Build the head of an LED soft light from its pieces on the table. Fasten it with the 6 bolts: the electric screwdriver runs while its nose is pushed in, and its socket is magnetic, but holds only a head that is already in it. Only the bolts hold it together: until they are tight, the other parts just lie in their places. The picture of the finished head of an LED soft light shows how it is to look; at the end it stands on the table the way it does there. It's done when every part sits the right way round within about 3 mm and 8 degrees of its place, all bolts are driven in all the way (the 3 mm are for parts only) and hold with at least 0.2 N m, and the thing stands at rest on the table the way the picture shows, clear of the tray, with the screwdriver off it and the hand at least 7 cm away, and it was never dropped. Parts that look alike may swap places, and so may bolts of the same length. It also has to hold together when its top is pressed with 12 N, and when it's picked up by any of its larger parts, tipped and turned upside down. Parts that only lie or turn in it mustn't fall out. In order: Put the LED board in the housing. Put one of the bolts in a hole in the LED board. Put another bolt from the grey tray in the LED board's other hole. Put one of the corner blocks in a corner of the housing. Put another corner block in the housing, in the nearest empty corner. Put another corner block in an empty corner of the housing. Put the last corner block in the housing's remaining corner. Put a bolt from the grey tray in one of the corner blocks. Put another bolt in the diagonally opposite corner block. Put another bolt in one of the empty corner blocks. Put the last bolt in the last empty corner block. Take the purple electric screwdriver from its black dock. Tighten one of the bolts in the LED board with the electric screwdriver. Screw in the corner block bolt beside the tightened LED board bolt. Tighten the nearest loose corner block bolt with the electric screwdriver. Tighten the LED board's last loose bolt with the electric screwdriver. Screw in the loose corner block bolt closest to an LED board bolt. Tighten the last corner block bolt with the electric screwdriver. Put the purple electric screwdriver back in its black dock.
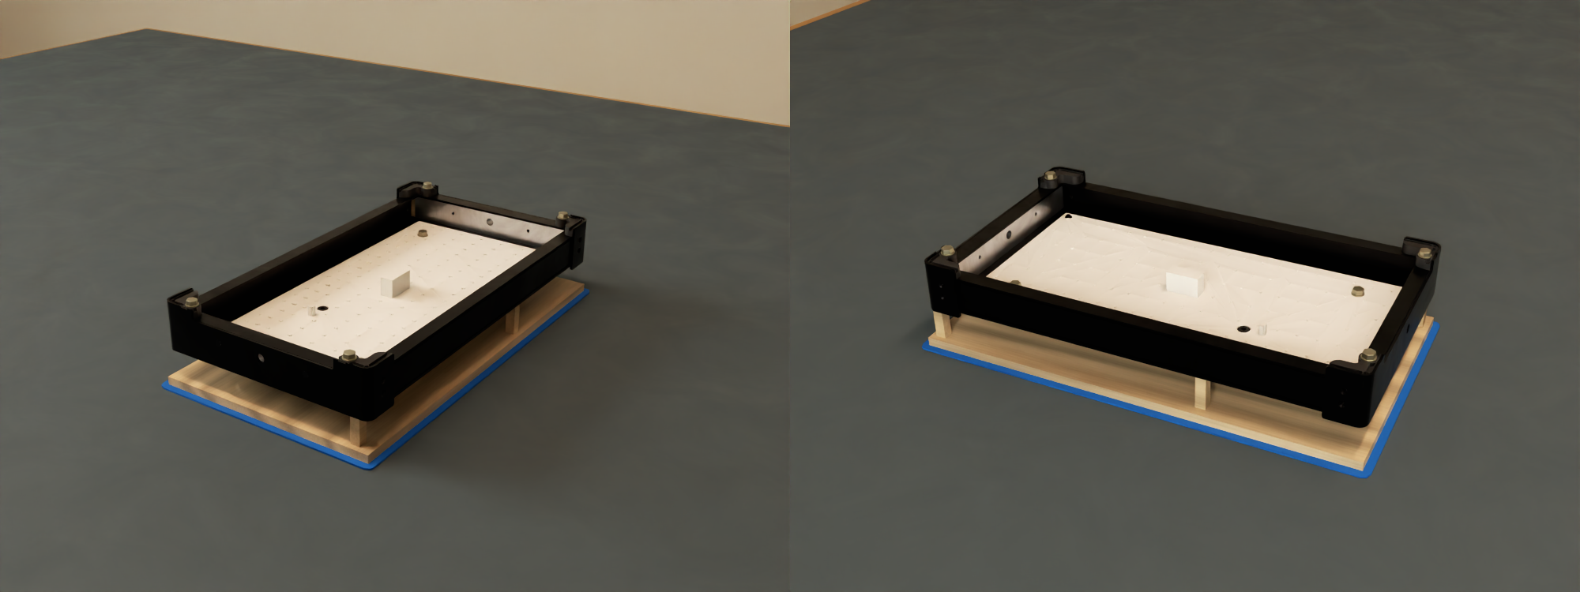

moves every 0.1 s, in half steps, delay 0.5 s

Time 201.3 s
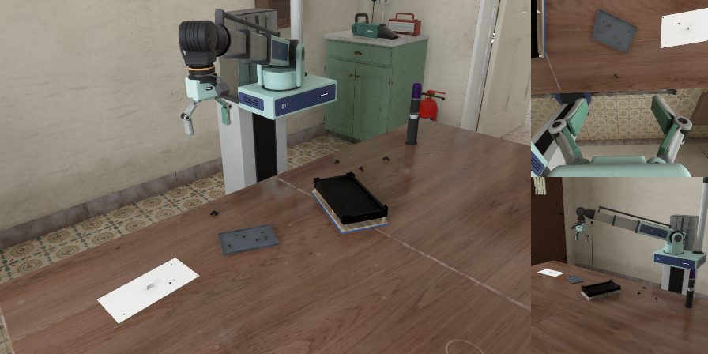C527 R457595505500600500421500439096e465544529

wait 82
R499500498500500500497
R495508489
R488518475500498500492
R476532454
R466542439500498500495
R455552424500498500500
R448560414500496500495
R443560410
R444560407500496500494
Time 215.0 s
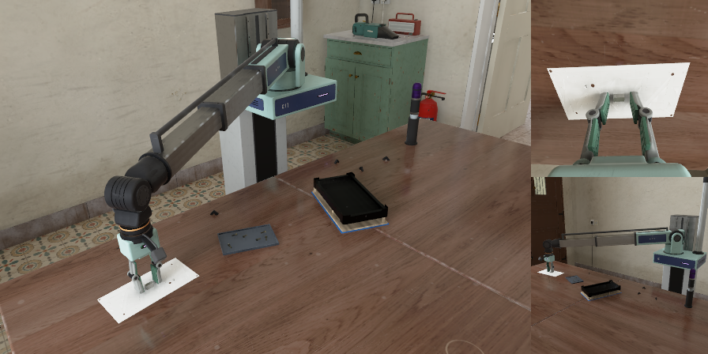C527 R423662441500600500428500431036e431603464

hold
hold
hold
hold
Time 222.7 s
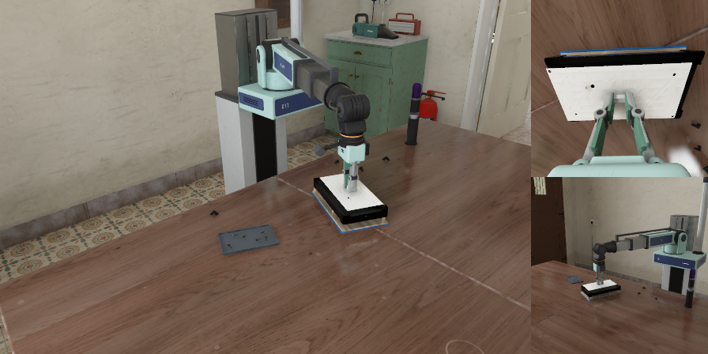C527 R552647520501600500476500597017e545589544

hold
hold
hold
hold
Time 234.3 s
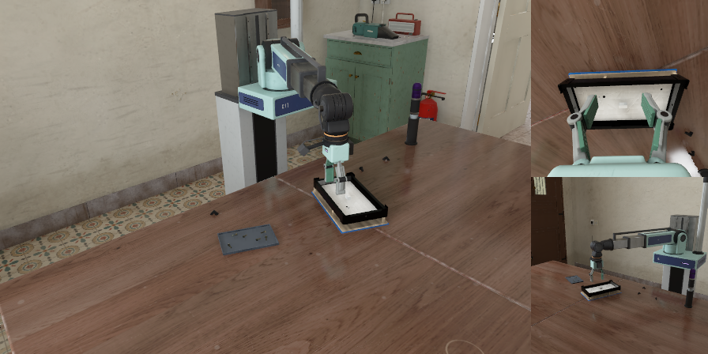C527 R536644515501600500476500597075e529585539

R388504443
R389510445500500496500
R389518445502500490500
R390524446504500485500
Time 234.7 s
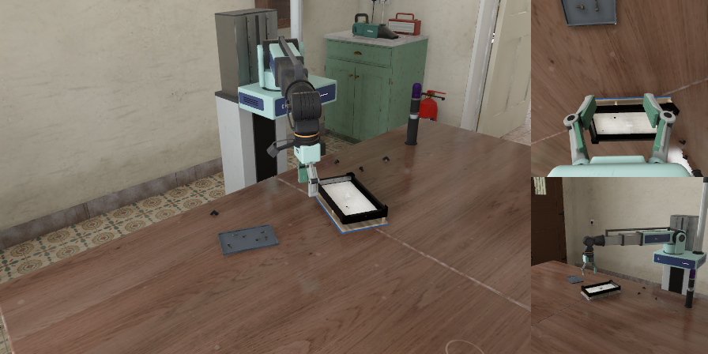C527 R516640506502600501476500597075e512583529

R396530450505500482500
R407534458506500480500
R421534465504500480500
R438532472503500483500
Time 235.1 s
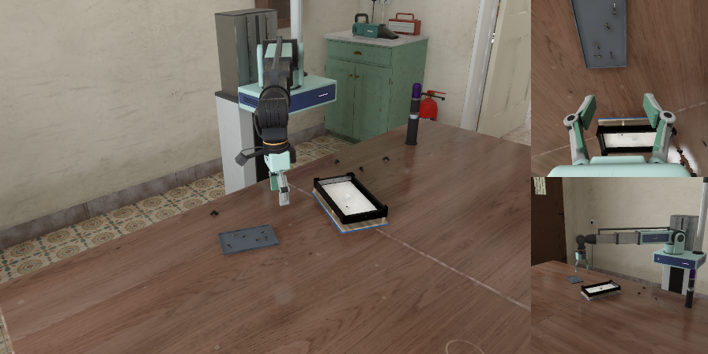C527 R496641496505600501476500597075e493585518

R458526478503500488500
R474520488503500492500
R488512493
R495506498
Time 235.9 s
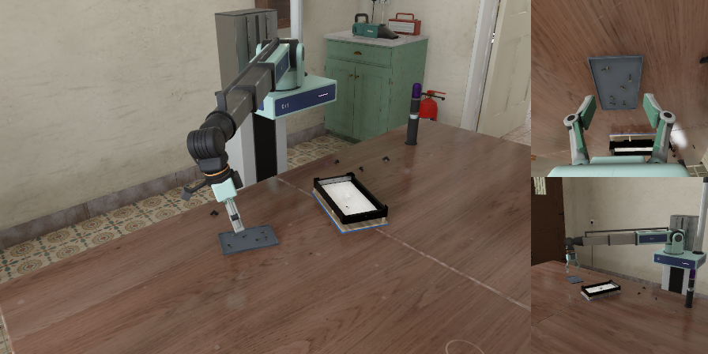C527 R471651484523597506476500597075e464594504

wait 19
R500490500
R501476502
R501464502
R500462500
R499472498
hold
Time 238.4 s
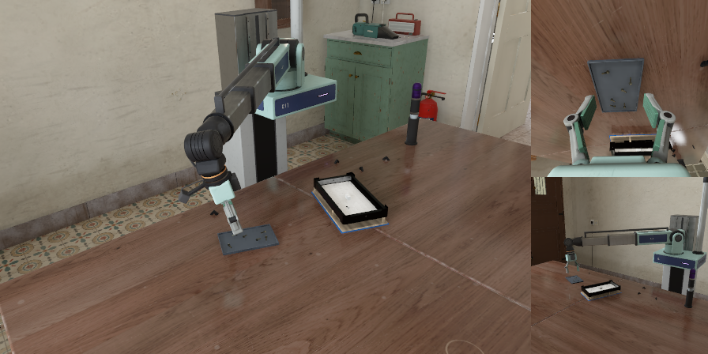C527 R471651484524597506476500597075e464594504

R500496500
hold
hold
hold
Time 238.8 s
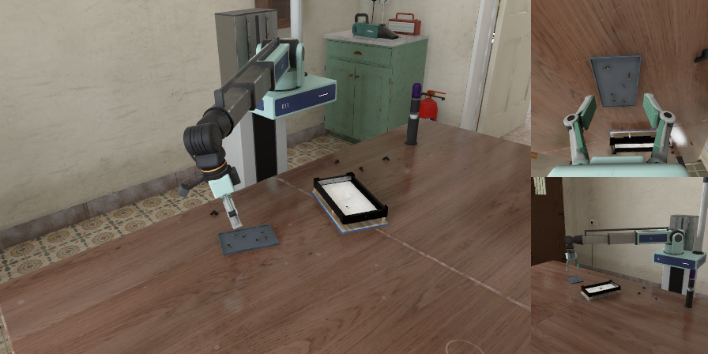C527 R471646484523597506476500597075e464589504

hold
B500498500
B500492500
B500485500
B500478500
B500472500
B500465500
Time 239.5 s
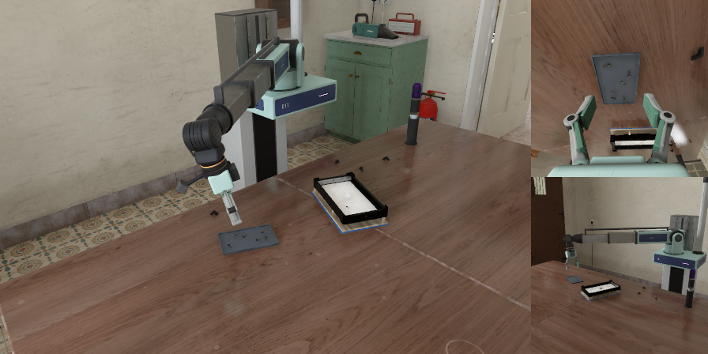C527 R471645484523597506476500597075e464589504

B500459500
B500454500
B500449501
B500444501
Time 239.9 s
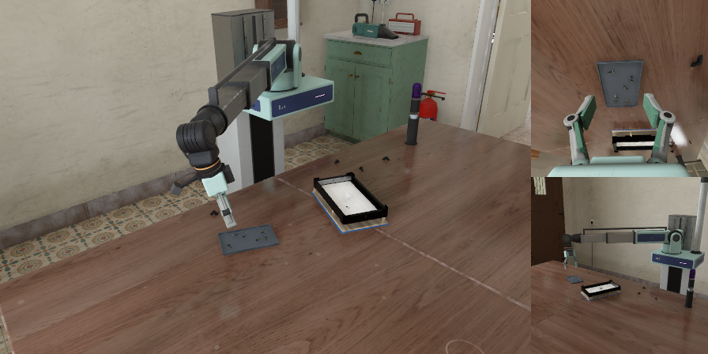C527 R466645480523597506476500597075e457589499

B500439500
B500435500
B500432500
B500429500
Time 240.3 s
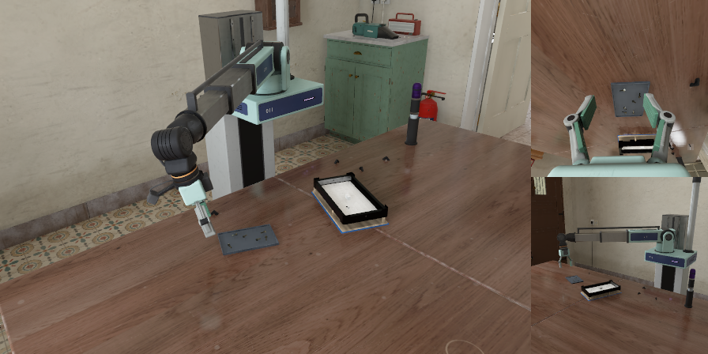C527 R452645469523597506476500597075e442589488

B500427500
B500425501
B500425501
B500424500
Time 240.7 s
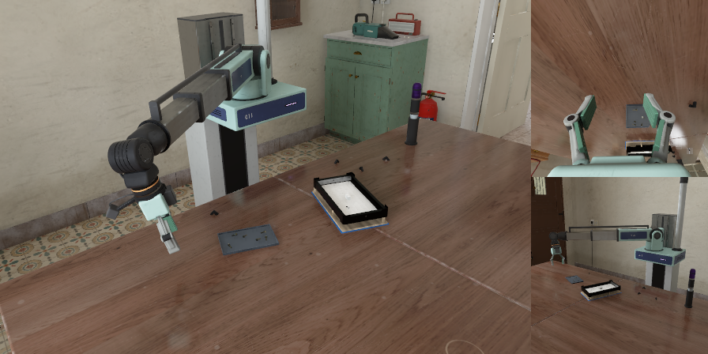C527 R431645453523597506476500597075e421589471

B499425500
B499425500
B500427500
B500429500
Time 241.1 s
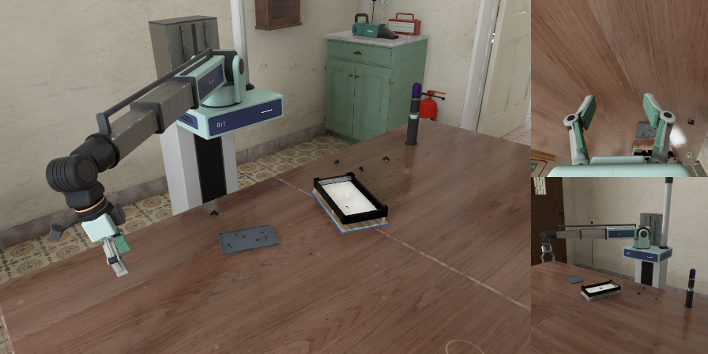C527 R407645434523597506476500597075e397589452

B500432501
B500435501
B500439500
B500443500
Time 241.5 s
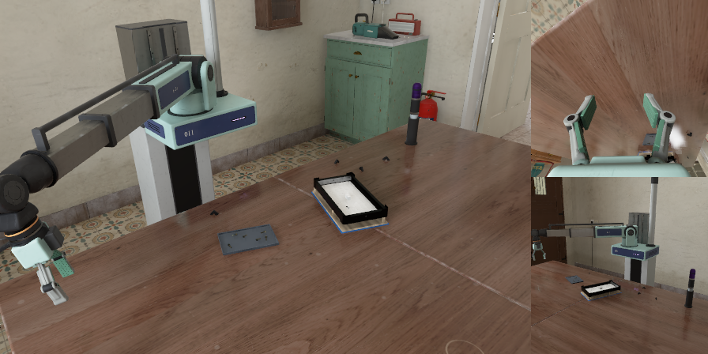C527 R382645415524597506476500597075e372589433

B499448500
B499453500
B500459500
B500465500
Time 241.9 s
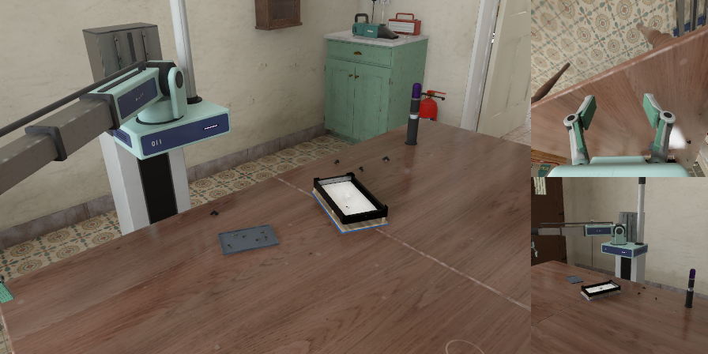C527 R360645397524597506475500597075e350589416

B500472500
B500478500
B500485501
B500491501
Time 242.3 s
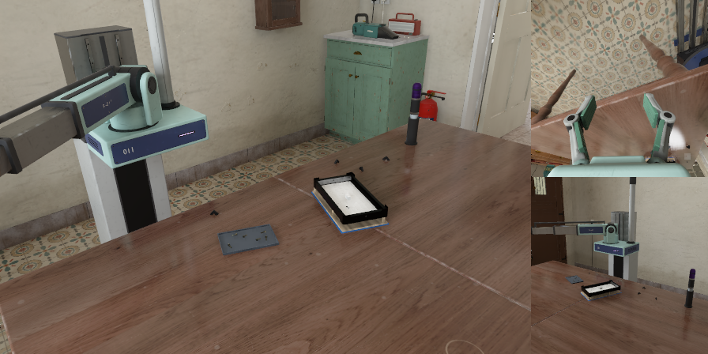C527 R343645385524597506476500597075e334589404

hold
hold
hold
hold
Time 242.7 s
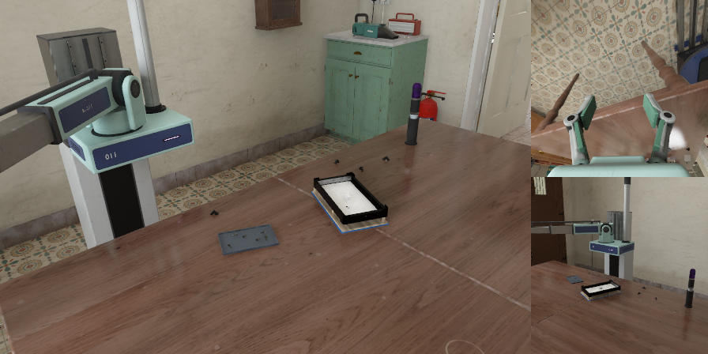C527 R334645378524597506476500597075e327589398

hold
hold
hold
hold
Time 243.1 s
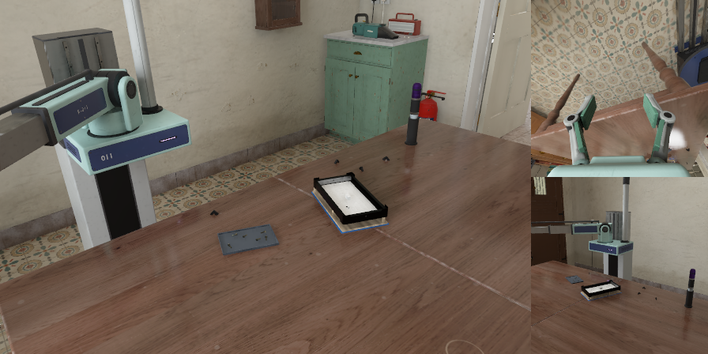C527 R333645377523597506475500597075e326589397

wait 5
R506500504
R519500513501498497500
R540500527503494492496
R561502544503490488500
R579502558504488485493
R591504569505488482500
R599504577507486481496
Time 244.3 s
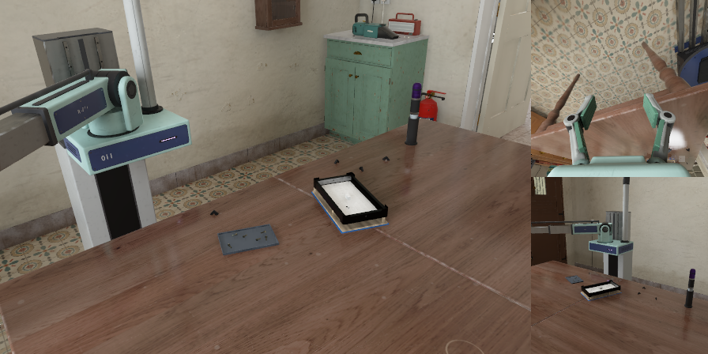C527 R334645377524597506475500597075e327589398

R600502578508486480500
R600500578508486480496
R600500578508486480500
R602502578508484480496
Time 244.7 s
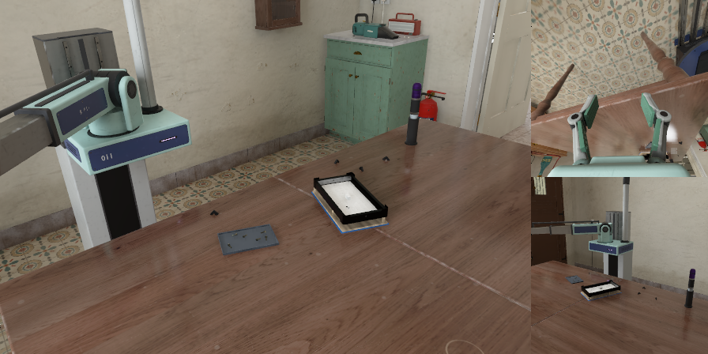C527 R347645386531595510469500595068e334590405

R605504576510484480500
R606506573510484480497
R605506576511486481500
R602506578511486481496
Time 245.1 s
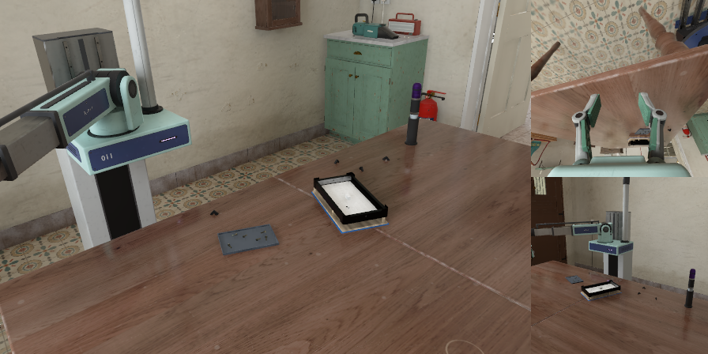C527 R367645402542589518460500592057e345593415

R603506579511486481500
R602508578511486481496
R602508578511486481500
R600508578511486481496
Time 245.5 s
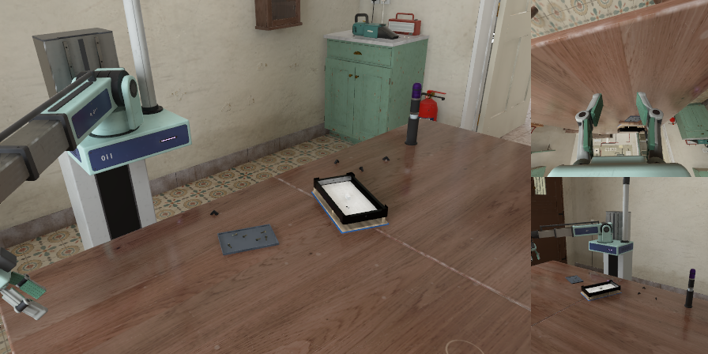C527 R383646413548583526452500588055e358596423

R599506581512484483500
R600502583514484482496
R602498582514484482500
R603498581514486482496
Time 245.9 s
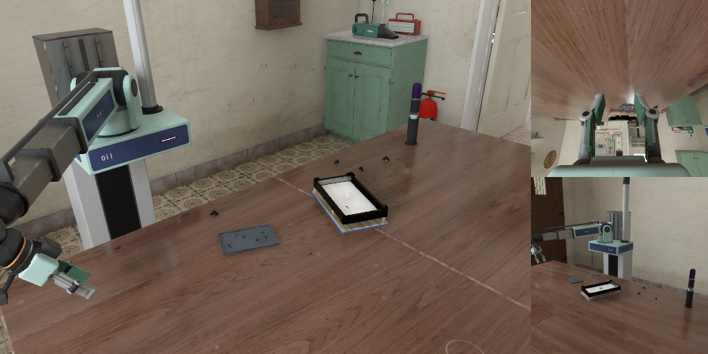C527 R403648429555575537444500583043e370601431

R601498580515486484500
R598500579515486484496
R598504579515486484500
R601504580515486484497
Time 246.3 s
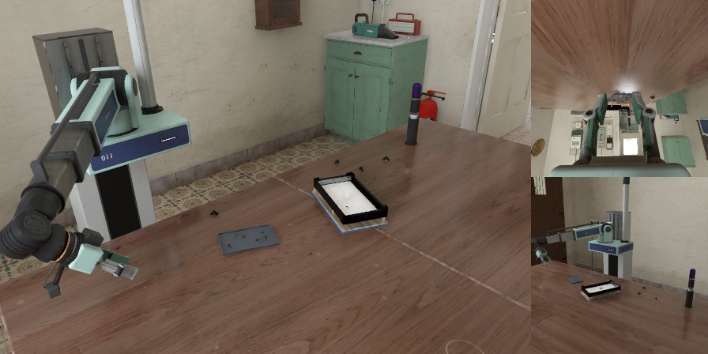C527 R419648441558567547437500578040e384606439

R603504579515486486500
R603502579515486486496
R604504578515486486500
R605504576515486486496
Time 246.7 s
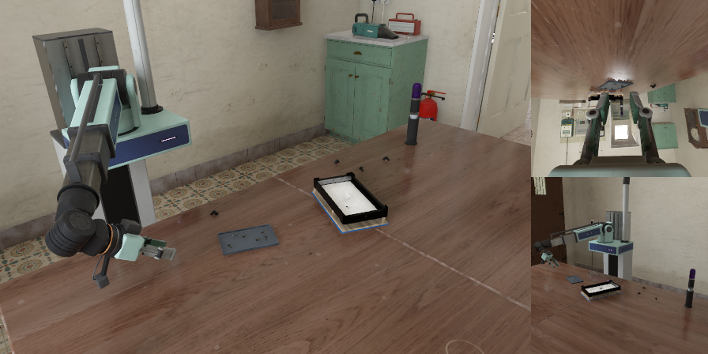C527 R436648455559557557431500572033e398611446

R601506571515486486500
R588508562514488489500
R566516550511490490500
R544526536508494494500
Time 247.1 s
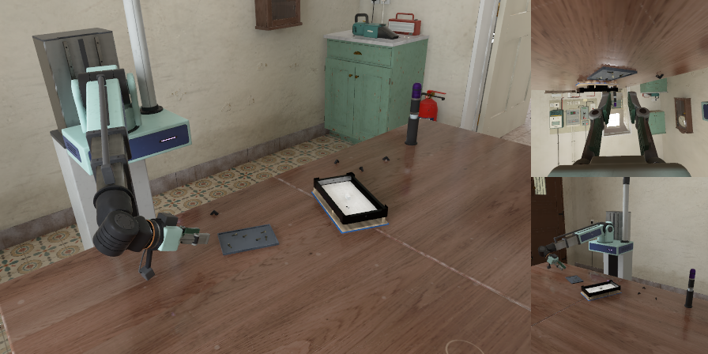C527 R455649469558546567424500566027e414616454

R525534519
R510532506502500499503
R502522499
R499510498500500500500
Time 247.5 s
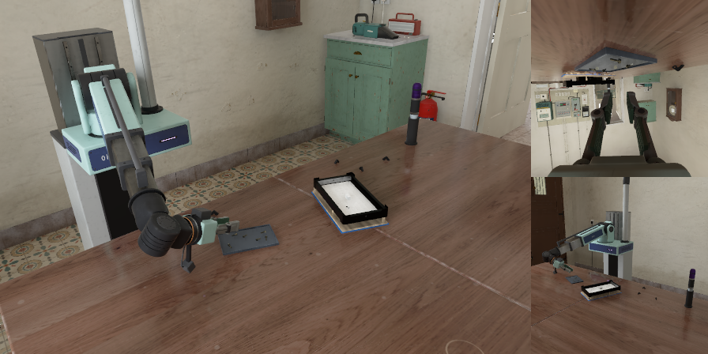C527 R470650481555536575419500559023e428622459

R499502498500500500496
hold
hold
R500500500
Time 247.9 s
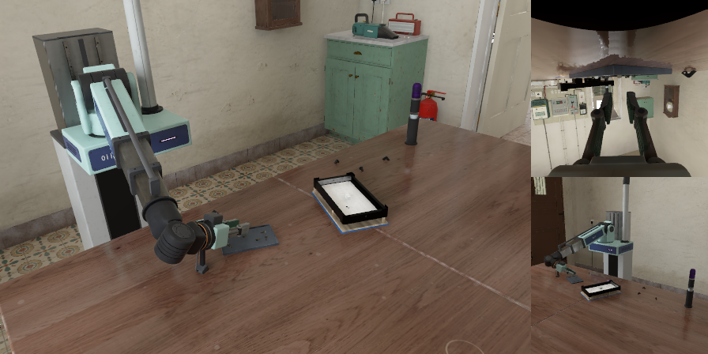C527 R473656483555534576419500558026e431628460

hold
hold
hold
hold
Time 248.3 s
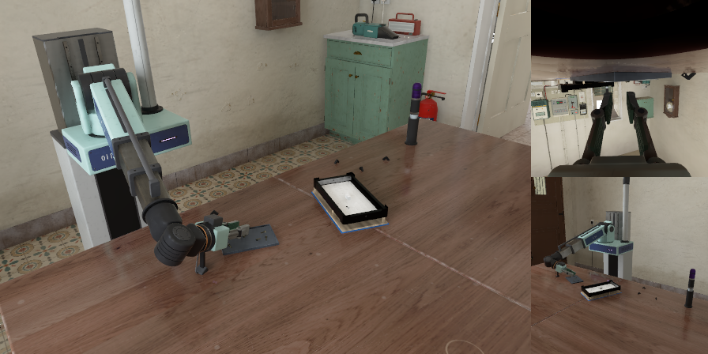C527 R473656483555534576419500558022e431628460

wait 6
R500500500500500500497
R501502502500500500507
R501506502500500500504
R501510502
R501514502500500500504
R501514502
R502514504500500500508
R502512504
R503512505500500500514
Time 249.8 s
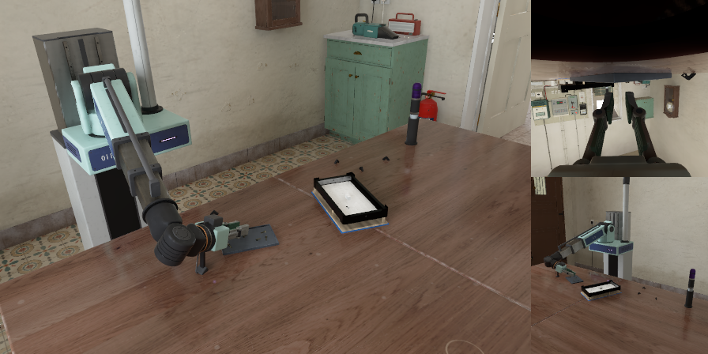C527 R473656483555534576419500558016e431629460

R504512505
R503512505
R504510505500500500493
R504508503
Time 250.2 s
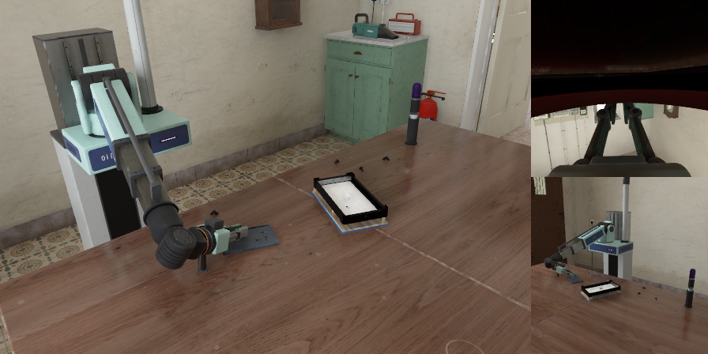C527 R474659484555534576419500558011e432631461

R504506503
R501506502
R501504502
R500500500
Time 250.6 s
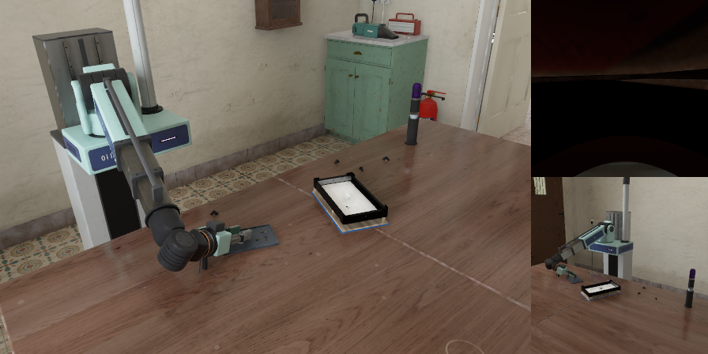C527 R474661485555534576419500558026e432633461

hold
hold
hold
hold
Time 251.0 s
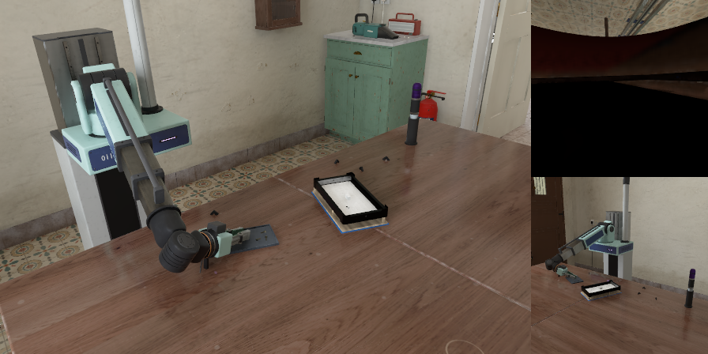C527 R475662485555534576419500558011e432633462

hold
hold
R498500501500500500494
R498500501500500500494
R498500501500500500494
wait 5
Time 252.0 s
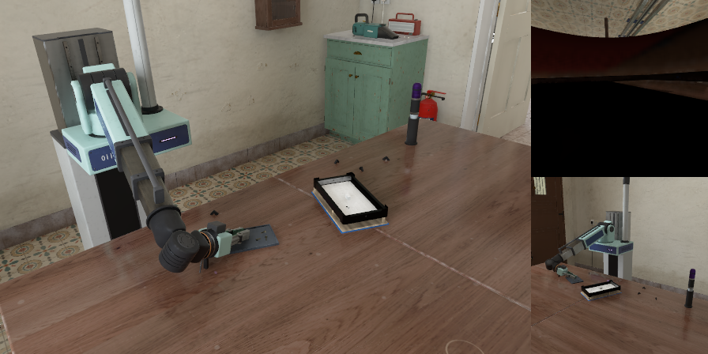C527 R474662485555534576419500558006e432633462

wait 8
R500494500
R502478499
R512462501496496502500
R535450508488482508500
R562450514476466514500
R589458524464450517500
R605466529457442516500
R614468529453436514500
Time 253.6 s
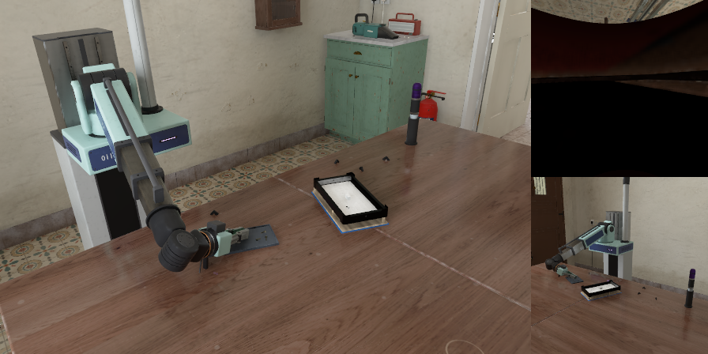C527 R475660485555534576419500558006e433630462

R618468528450436511500
R617468530450436506500
R618470532447436501500
R618474532449436496500
